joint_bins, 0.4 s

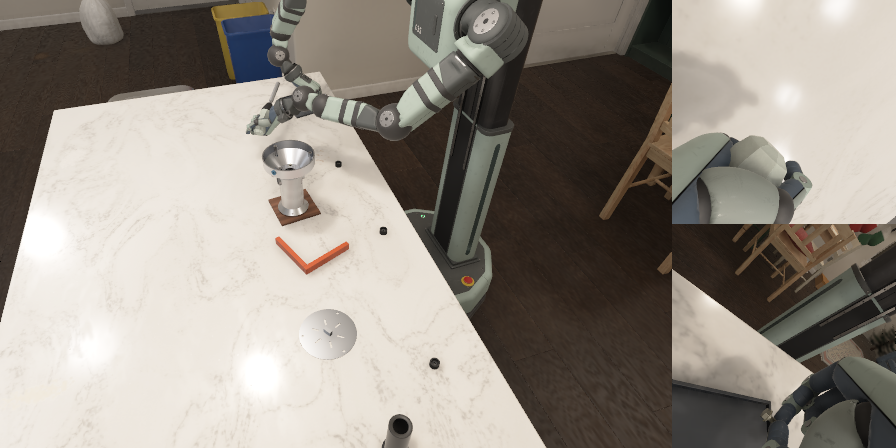R joints 96 12 -29 80 -52 -48 -147, 351 -332 784, -1 7 -100, -88 47 4, 0, tips 15 34 89, 16 45 91, 6 38 53, -8 36 47. L joints 42 -5 112 64 -6 43 57, 612 -149 871, 94 -33 6, 0 19 98, 0, tips 31 -52 87, 17 -30 65, 5 -27 61, -7 -24 58. Torso joints 768. Base. Camera 732 1052 1613, -23 -68 -70, -95 32 -1

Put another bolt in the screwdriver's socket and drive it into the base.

150 160 142 140 129 132 173 0 128 128 128 128 128 128 128 128 128 128 128 128 128 128 128 128 128 128 128 0 128 128 128 128 128 128 128 128 128 128 128 128 128 128 128 128
